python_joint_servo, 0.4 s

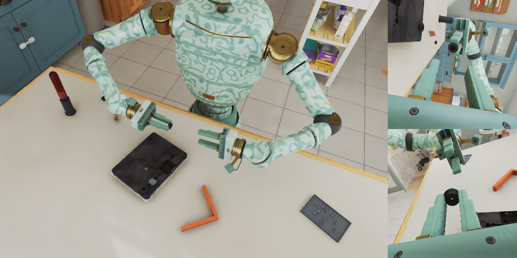R joints 77 55 -91 109 -20 40 -116, 454 -61 906, -1 99 -11, 100 0 -5, 19. L joints 54 53 -58 107 -50 52 -15, 461 80 916, -1 -99 -11, -11 -11 99, 38. Torso joints 230. Base. Camera 1014 246 1671, -59 -21 -78, -39 92 4
right.servo_j([1.343, 0.964, -1.587, 1.894, -0.344, 0.704, -2.032])
right.gripper.move(0.019)
left.servo_j([0.938, 0.931, -1.015, 1.875, -0.875, 0.905, -0.268])
left.gripper.move(0.038)
torso.move(0.230)
base.move(0.000, 0.000, 0.000)

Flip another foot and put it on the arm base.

right.servo_j([1.253, 0.806, -1.500, 1.802, -0.261, 0.669, -2.161])
right.gripper.move(0.016)
left.servo_j([0.903, 0.805, -1.014, 1.810, -0.813, 0.853, -0.237])
